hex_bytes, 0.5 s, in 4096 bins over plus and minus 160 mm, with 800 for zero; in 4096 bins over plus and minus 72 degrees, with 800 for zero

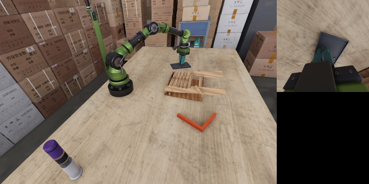R 323 479 1019, -3 100 -2, 52 0 -86, 12. Camera 504, -6 60 80, 100 10 0

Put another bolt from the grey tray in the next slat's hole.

80B7FD8427FF8007E9DEF
